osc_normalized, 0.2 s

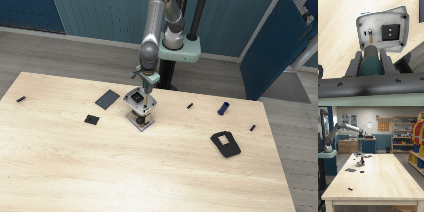R 625 -136 1091, -1 0 -100, -66 -75 0, 34. Base. Camera 1214 -102 1788, -57 4 -82, -7 99 9

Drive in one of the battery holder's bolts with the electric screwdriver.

[-0.066, -0.054, 0.092, 0.000, 0.000, 0.000, 0.56, 0.000, 0.000, 0.000]
